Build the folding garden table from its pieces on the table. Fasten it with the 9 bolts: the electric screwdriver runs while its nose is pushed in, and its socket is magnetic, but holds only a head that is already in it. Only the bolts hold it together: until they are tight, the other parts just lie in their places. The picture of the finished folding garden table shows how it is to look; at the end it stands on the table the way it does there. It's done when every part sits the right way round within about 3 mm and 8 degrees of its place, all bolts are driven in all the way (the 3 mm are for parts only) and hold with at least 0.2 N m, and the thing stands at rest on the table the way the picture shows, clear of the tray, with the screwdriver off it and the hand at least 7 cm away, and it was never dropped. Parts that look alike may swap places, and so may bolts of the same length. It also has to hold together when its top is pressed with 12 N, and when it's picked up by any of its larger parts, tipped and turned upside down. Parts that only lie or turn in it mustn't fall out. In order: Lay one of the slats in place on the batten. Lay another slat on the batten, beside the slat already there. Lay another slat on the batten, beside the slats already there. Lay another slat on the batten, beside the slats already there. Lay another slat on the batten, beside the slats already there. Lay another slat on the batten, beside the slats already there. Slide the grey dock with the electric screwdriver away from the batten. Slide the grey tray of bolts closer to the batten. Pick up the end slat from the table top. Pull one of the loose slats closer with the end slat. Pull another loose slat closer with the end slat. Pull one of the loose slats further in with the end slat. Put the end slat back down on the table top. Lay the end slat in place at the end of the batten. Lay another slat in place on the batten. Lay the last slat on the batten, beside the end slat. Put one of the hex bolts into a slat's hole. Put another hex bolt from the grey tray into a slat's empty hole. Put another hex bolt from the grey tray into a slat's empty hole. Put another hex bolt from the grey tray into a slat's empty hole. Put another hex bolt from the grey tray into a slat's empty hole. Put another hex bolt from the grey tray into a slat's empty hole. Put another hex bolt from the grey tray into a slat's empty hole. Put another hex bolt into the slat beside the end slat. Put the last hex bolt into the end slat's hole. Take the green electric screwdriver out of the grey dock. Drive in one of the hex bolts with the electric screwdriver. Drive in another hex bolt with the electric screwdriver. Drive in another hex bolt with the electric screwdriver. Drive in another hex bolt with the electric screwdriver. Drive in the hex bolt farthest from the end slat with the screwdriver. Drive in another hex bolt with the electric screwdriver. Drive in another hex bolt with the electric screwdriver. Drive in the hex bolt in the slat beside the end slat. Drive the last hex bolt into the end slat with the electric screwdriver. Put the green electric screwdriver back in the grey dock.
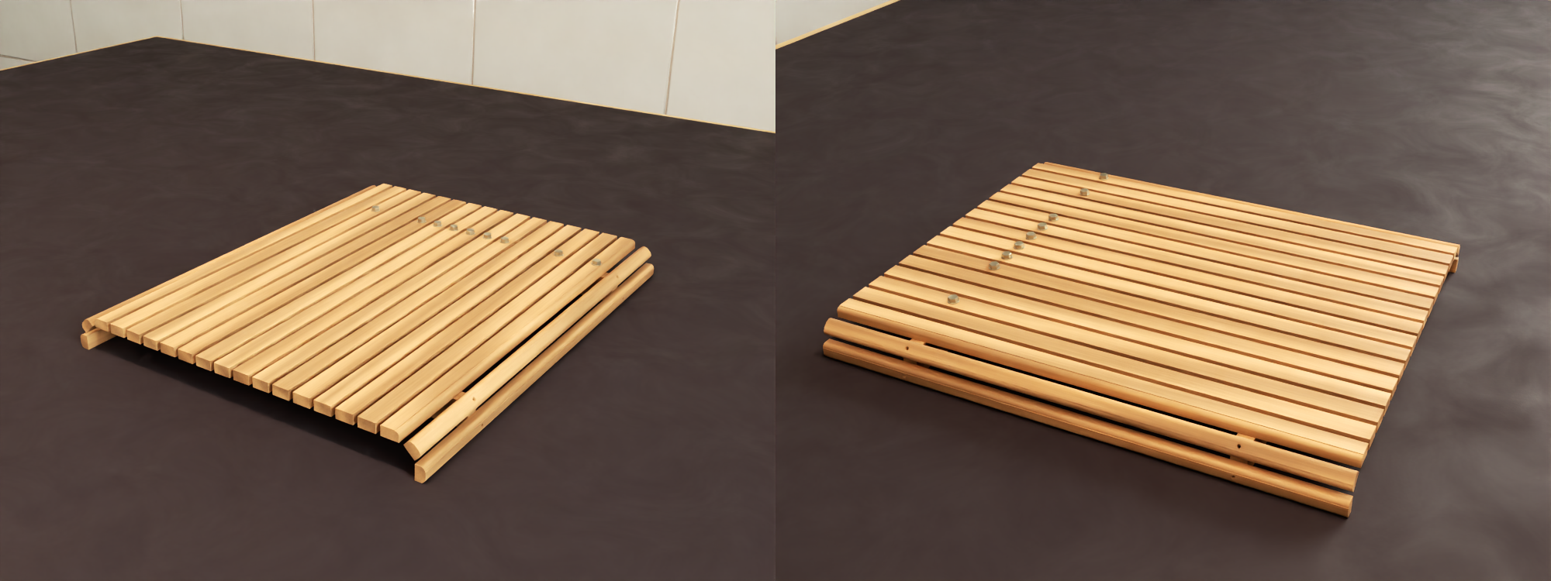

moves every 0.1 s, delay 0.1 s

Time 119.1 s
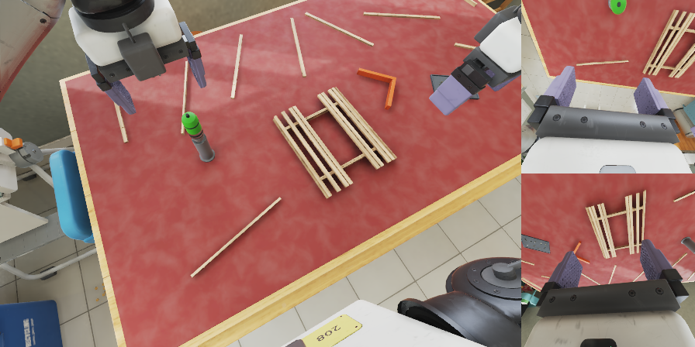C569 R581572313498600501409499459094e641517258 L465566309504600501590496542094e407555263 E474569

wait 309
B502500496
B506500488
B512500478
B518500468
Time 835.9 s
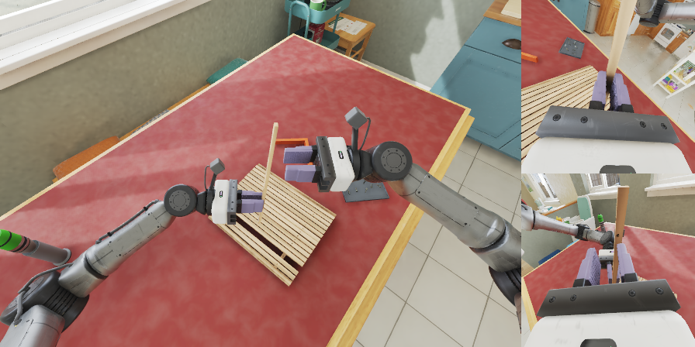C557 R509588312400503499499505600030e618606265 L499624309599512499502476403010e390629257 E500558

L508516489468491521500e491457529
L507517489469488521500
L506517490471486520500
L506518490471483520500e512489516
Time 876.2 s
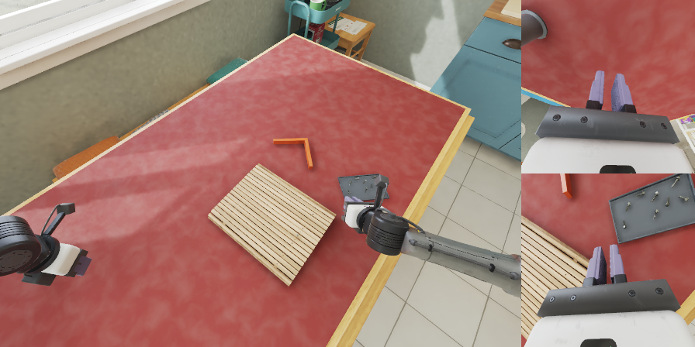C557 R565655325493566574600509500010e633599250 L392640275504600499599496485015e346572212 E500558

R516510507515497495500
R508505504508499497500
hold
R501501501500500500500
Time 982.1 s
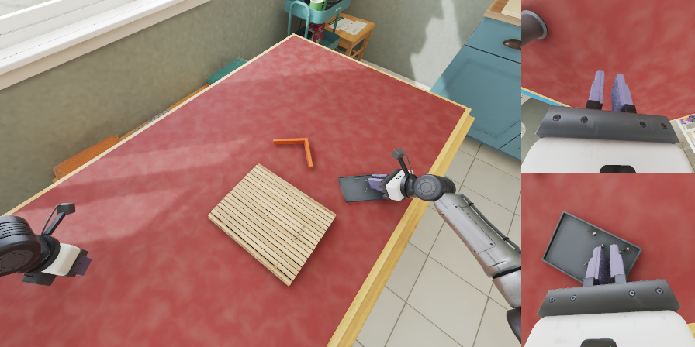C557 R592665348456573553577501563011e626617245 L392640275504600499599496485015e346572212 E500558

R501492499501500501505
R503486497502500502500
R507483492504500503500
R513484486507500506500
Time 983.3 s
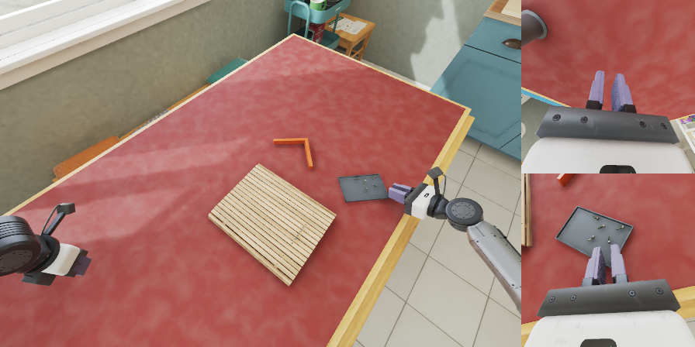C557 R602659337445552566577502563013e633619227 L392640275504600499599496485015e346572212 E500558

hold
hold
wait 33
R498501503
R496502506
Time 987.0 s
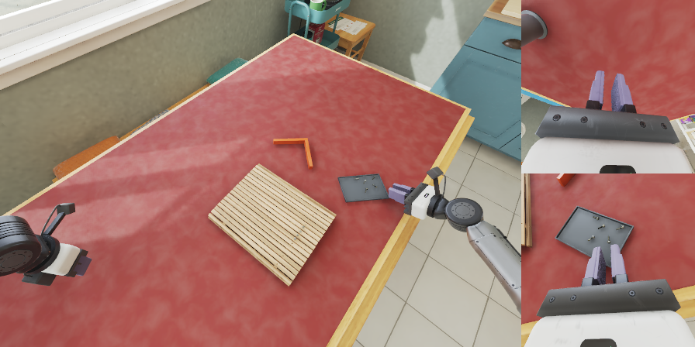C557 R602659337445552566577502563013e633619227 L392640275504600499599496485015e346572212 E500558

R491503511
R486505516
R484506518500499500500
R486507516
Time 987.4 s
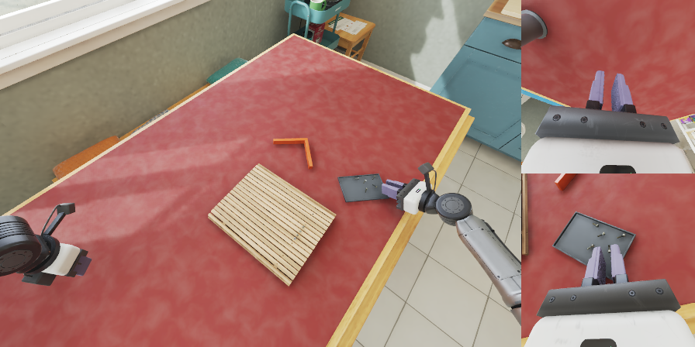C557 R597661343445552565577502564013e628622234 L392640275503600499599496485015e346572212 E500558

R491507511
R495509506
R498507502
R499504501
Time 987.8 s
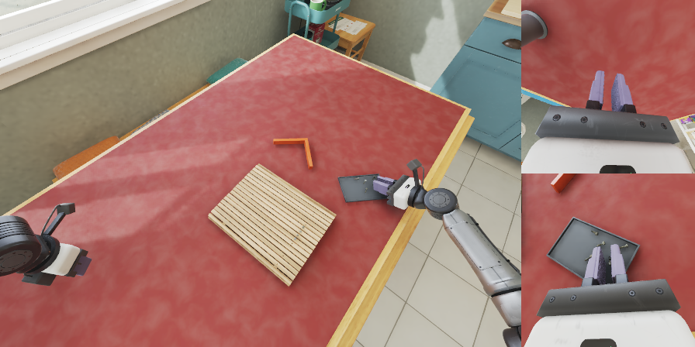C557 R594664346444552565577502564013e625624237 L392640275503600499599496485015e346572212 E500558

R500501500
R500502500500500500487
R500502499
hold
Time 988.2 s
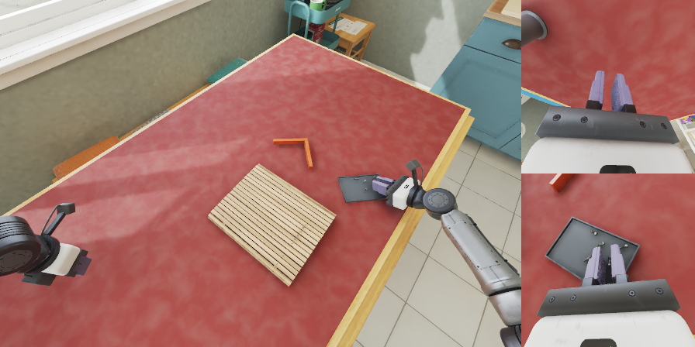C557 R594664347444551565577502564013e625625237 L392640275504600499599496485015e346572212 E500558

hold
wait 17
R500501499
R500498499
R500494499
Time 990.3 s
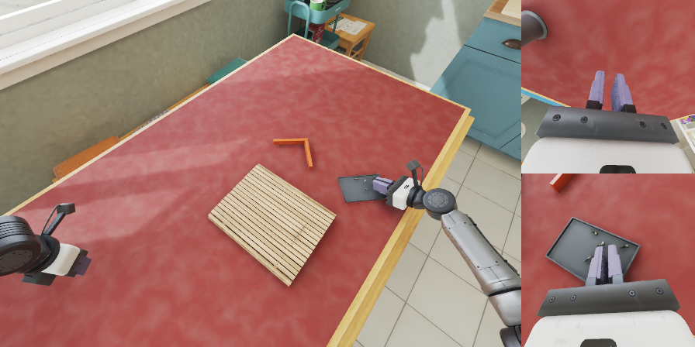C557 R594664346444551565577502564006e625625237 L392640275504600499599496485015e346572212 E500558

R499486499501499498500
R497479499502497495500
R493475497505491488500
R489475494509485481500
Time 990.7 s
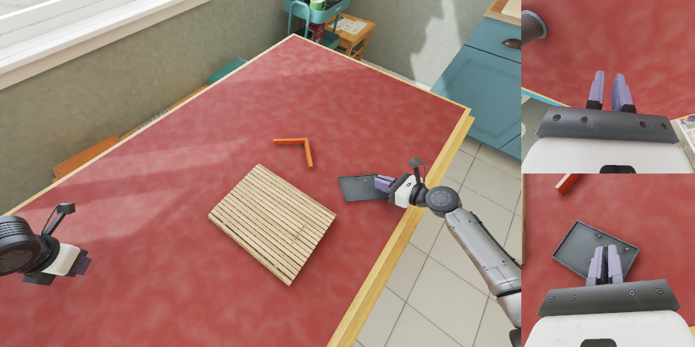C557 R593659346445553565576498565006e627622237 L392640275504600499599496485015e346572212 E500558

R485479491513478475500e511481502
R481484489515474470500
R480489489515472469500
R480494490515471471500
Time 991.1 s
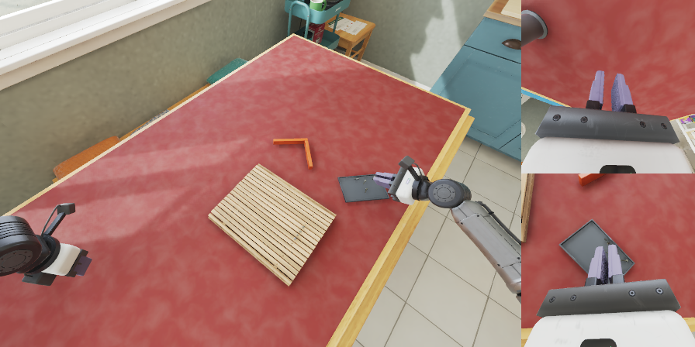C557 R588651343447561559547463580006e632614237 L392640275504600499599496485015e346572212 E500558

R480498489514468472500
R479500489515466471500
R479501489515465472500
R479501489514464473500
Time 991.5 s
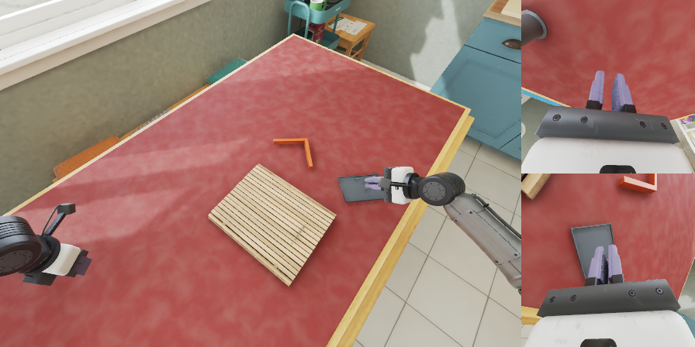C557 R580649338450571550488437577006e632611240 L392640275504600499599496485015e346572212 E500558

R478500488513463475500
R478500488513462476500
R479501487512461478500
R479501488512460479500
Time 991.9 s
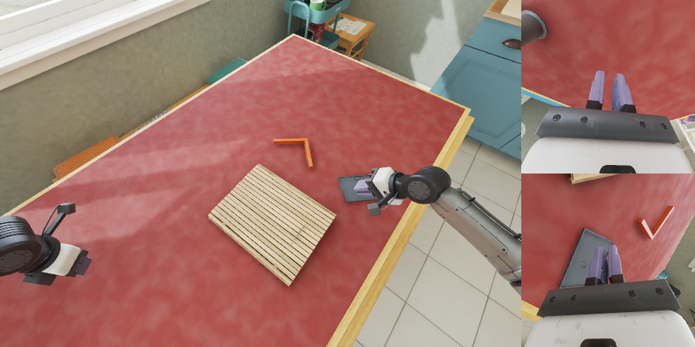C557 R571649334454579540431440541006e631610245 L392640275503600499599496485015e346572212 E500558

R479500488511459480500e495494516
R479500487510459481500
R479500487509458483500
R479500487509457485500
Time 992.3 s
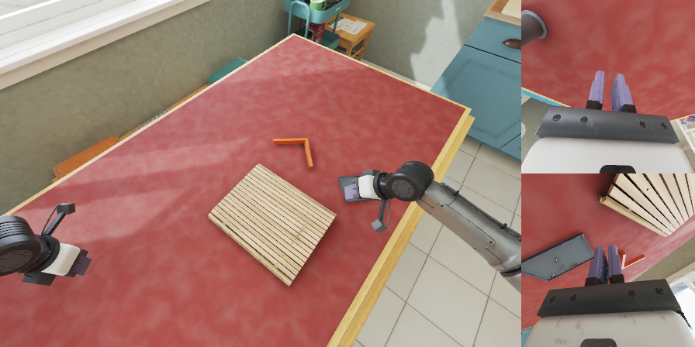C557 R562648329459587527409462483006e629608251 L392640275503600499599496485015e346572212 E500558

R479501487508456486500
R480501488507456487500
R479501488506456489500
R479501488506456490500
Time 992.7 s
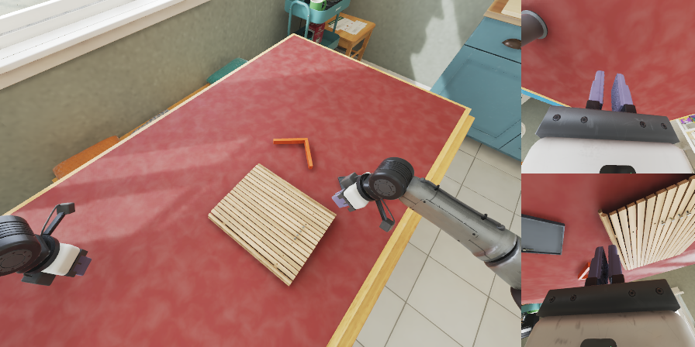C557 R553648323465593513433485427006e624607258 L392640275503600499599496485015e346572212 E500558

R480501488505456492500
R481502489504456493500e486495518
R480503489503456495500
R479505489502455496500
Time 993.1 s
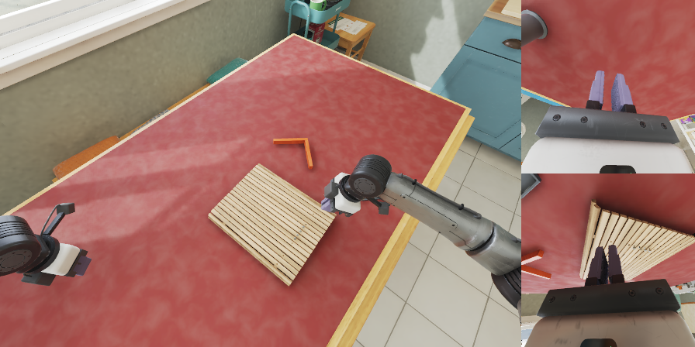C557 R544649318472596500489497401006e619606265 L392640275503600499599496485015e346572212 E500558

R480509489501457497500
R483512490501461498500
R488514493500470500500
R492515495500480500500
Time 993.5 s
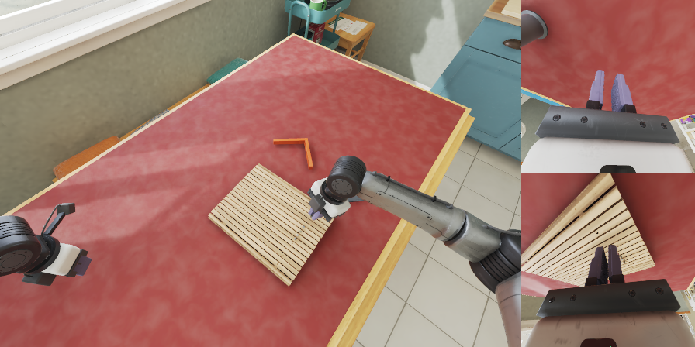C557 R535653313481597487549498413006e611606271 L392640275503600499599496485015e346572212 E500558

R496513497500490500500
R498510499
R500506500
hold
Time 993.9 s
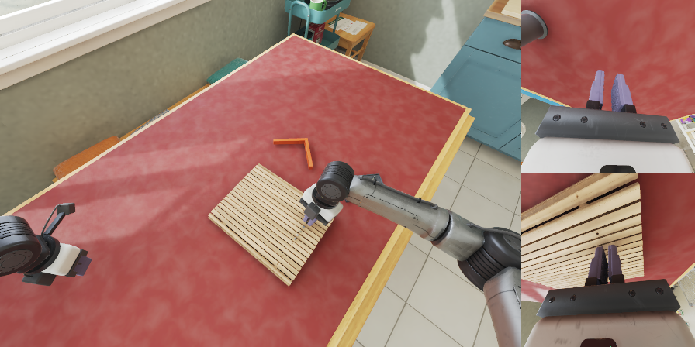C557 R533658312484597483565498424006e608608273 L392640275503600499599496485015e346572212 E500558

hold
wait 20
R500501501
R500502501
R500502500
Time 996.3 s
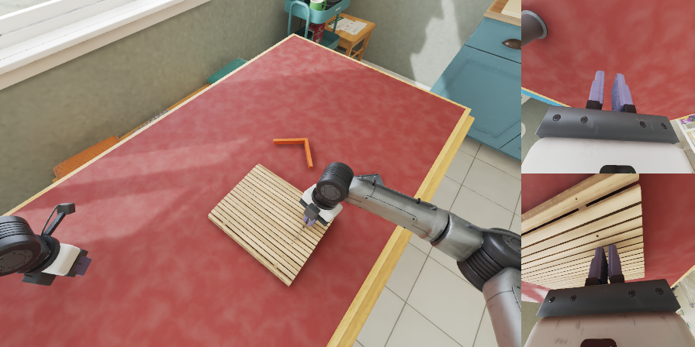C557 R533659312483597484564498423006e608609272 L392640275504600499599496485015e346572212 E500558

R500503500
R500503500
R500503500
R500502500
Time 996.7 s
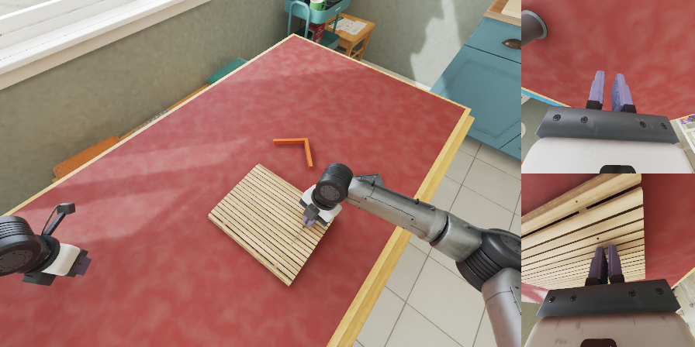C557 R533660312483597484564498423006e608609272 L392640275504600499599496485015e346572212 E500558

hold
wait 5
R500500500500500500514
R500500500500500500506
hold
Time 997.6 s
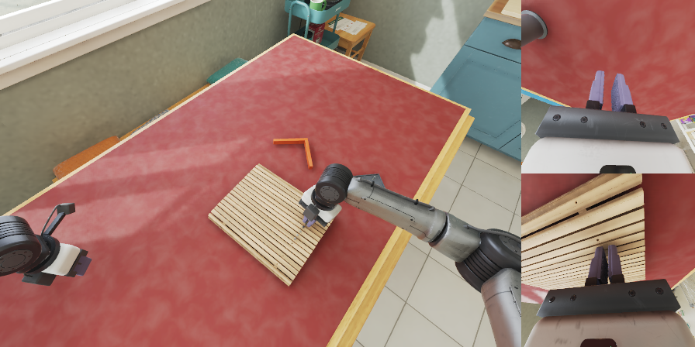C557 R533660312483597484564498423006e608609272 L392640275504600499599496485015e346572212 E500558

hold
hold
hold
hold
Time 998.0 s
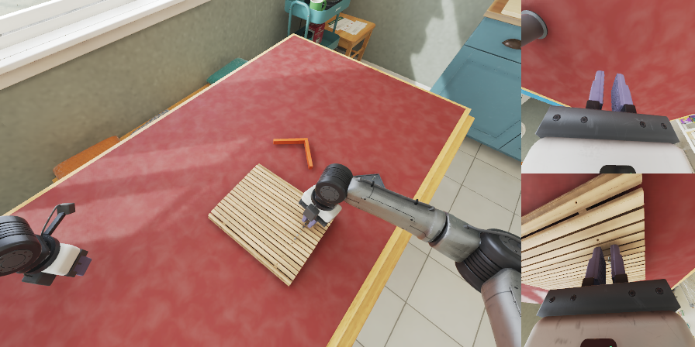C557 R533660312483597484564498423012e608609272 L392640275504600499599496485015e346572212 E500558

hold
hold
hold
hold
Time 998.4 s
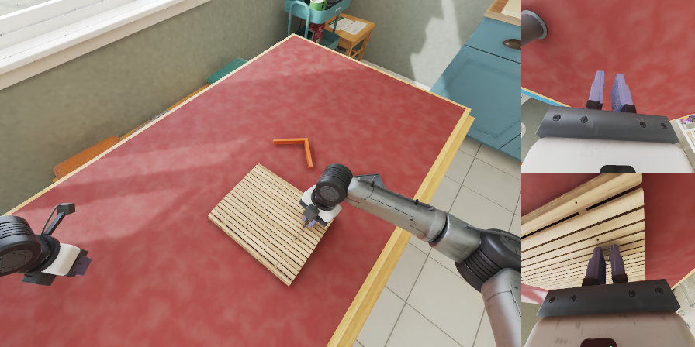C557 R533660312483597484564498423012e608609272 L392640275504600499599496485015e346572212 E500558

hold
hold
hold
hold
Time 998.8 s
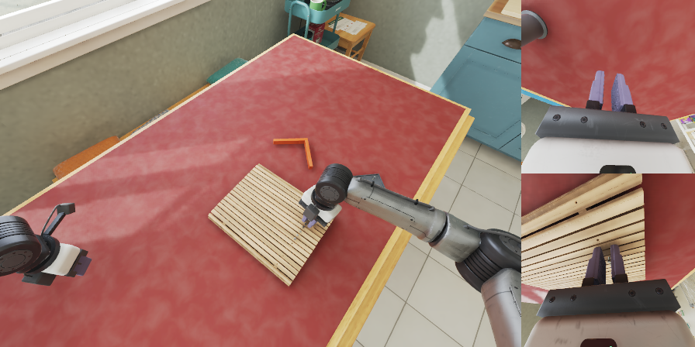C557 R533660312483597484564498423012e608609272 L392640275504600499599496485015e346572212 E500558

hold
hold
hold
hold
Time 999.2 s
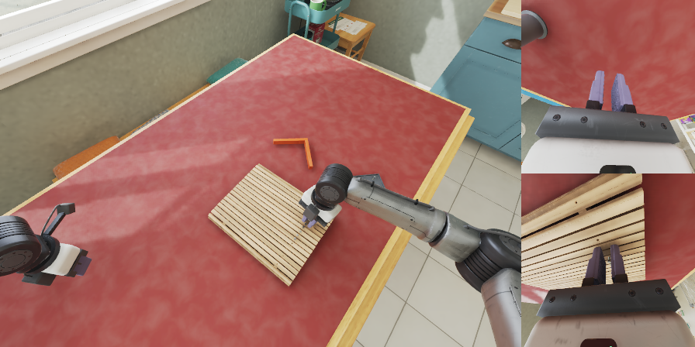C557 R533660312483597484564498423012e608609272 L392640275504600499599496485015e346572212 E500558

hold
hold
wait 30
R500498500
R500495500500500500503
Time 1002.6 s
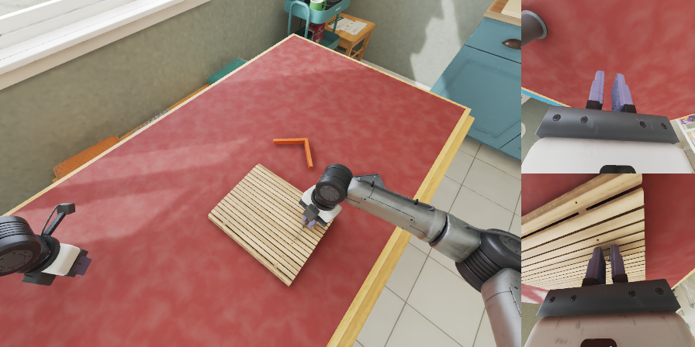C557 R533660312483597484564498423012e608609272 L392640275504600499599496485015e346572212 E500558

R501489501
R503483502501499499500
R510479505503498498500
R520479509506496496503
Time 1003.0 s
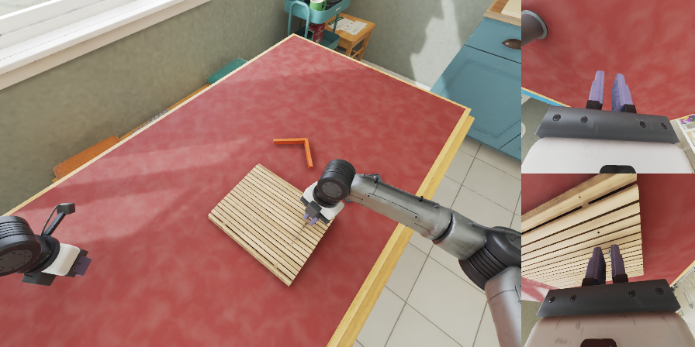C557 R534655313484598484565498424015e609608273 L392640275504600499599496485015e346572212 E500558

R534485516511493494495
R545493521515491491500
R551500523516490489500
R551505523516490488505
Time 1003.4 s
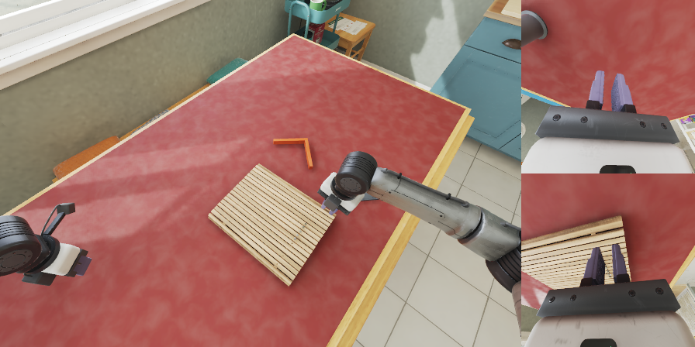C557 R552650321497600503574504433016e618600269 L392640275504600499599496485015e346572212 E500558

R551511523515490488500e519489485
R550515524515489487500
R547516522515490487500
R540517517513492488500
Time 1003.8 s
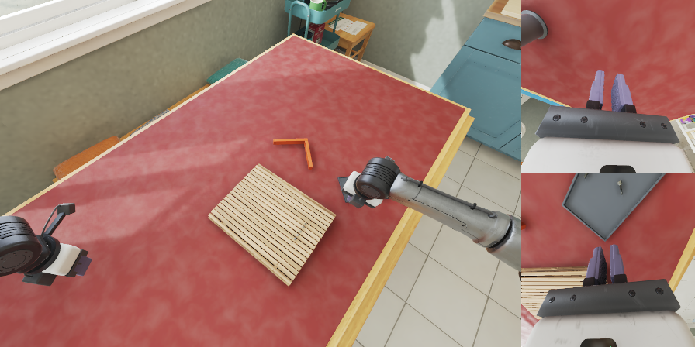C557 R570655330511597523583503445011e624597264 L392640275504600499599496485015e346572212 E500558

R528514512509494491500
R518511508506496494500
R508505505
hold
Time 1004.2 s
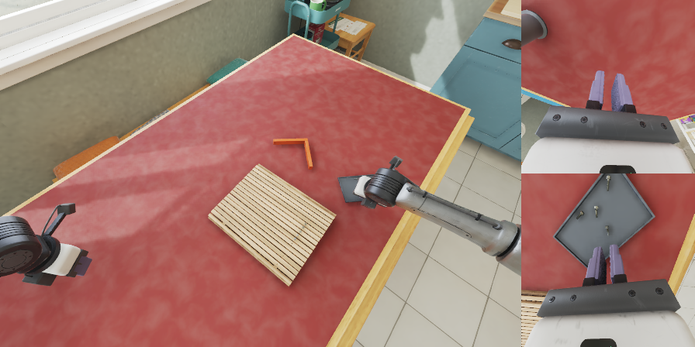C557 R581660334520592535587500451011e627598260 L392640275504600499599496485015e346572212 E500558

hold
R500500500
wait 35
R500500501
R502501505500499500500
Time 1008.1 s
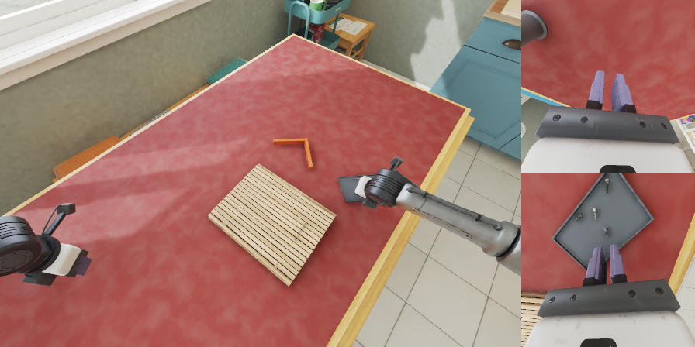C557 R581660334520591535587500451011e627598260 L392640275504600499599496485015e346572212 E500558

R505503510
R509504516500498500500
R511505520500497500500
R511506520
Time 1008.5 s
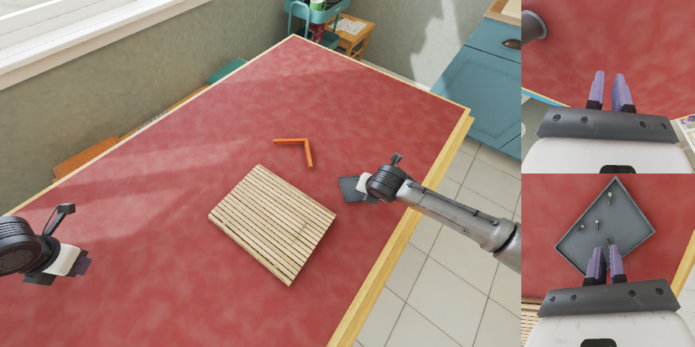C557 R584662339519592536589500453011e626598261 L392640275503600499599496485015e346572212 E500558

R508507517500498500500
R505508511
R503508506
R501506502
